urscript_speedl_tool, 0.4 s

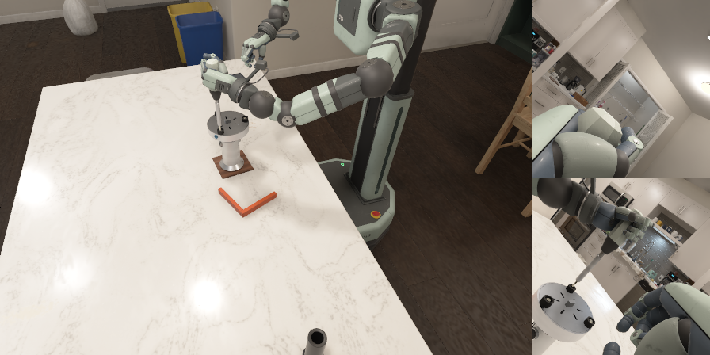R -49 574 1082, -20 89 -42, -65 -43 -62, 6, tips 15 26 90, 15 53 92, 5 36 62, -8 34 55. L -158 460 922, -34 -19 92, 91 18 37, 0, tips 31 -53 87, 17 -31 65, 5 -27 62, -7 -23 59. Base. Camera 1613, 0 70 71, 100 1 0

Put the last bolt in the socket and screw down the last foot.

speedl(in_tool([0.000, 0.000, 0.000, 0.00, 0.00, 0.00]), a=5) # right
rq_move(237) # right
set_thumb([0.000, 0.000, 0.000]) # right
set_index([0.000, 0.000, 0.000]) # right
set_middle([0.000, 0.000, 0.000]) # right
set_ring([0.000, 0.000, 0.000]) # right
speedl(in_tool([-0.006, 0.002, 0.001, 0.00, 0.00, 0.00]), a=5) # left
rq_move(255) # left
set_thumb([0.000, 0.000, 0.000]) # left
set_index([0.000, 0.000, 0.000]) # left
set_middle([0.000, 0.000, 0.000]) # left
set_ring([0.000, 0.000, 0.000]) # left
set_base([0.000, 0.000, 0.000])
